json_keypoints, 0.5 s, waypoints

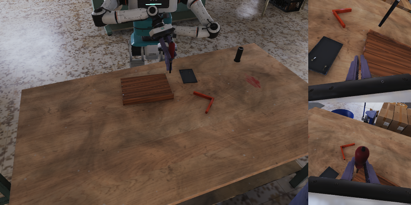R 552 68 1021, 62 36 -70, 50 -87 -1, 29. L 425 81 838, 69 3 -72, 42 -83 37, 8. Base. Camera 1592 -123 1693, -71 6 -70, 9 100 0
{"right": {"points": [478.2, 25.3, 1105.1, 540.2, 89.5, 1021.2, 564.5, 47.0, 1021.0]}, "left": {"points": [341.9, 78.1, 924.6, 430.7, 69.7, 843.1, 419.0, 93.0, 832.8]}, "base": [0.0, 0.0, 0.000]}

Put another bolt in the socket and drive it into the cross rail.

{"right": {"points": [477.8, 25.2, 1105.5, 546.8, 77.3, 1021.6, 557.2, 59.1, 1021.5]}, "left": {"points": [350.8, 105.2, 933.0, 427.2, 115.7, 839.9, 404.1, 127.4, 826.9]}}
